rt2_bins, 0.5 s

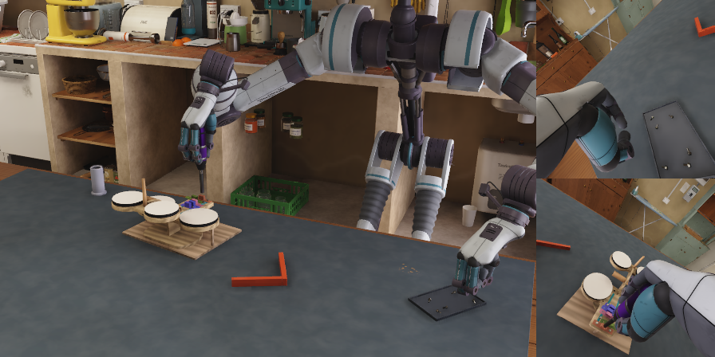R 615 -420 968, -3 0 -100, 99 -13 -3, 25, tips 23 35 153, 33 81 155, 9 80 154. L 781 362 830, 0 0 -100, -91 42 0, 0, tips 24 -44 134, 27 -72 136, 9 -54 93. Base. Camera 2017 472 1547, -84 -41 -37, -44 90 0

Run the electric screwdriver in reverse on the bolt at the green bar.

0 128 128 127 128 128 128 233 128 128 128 128 128 128 128 128 128 128 128 128 128 128 128 255 128 128 128 128 128 128 128 128 128 128 128 128
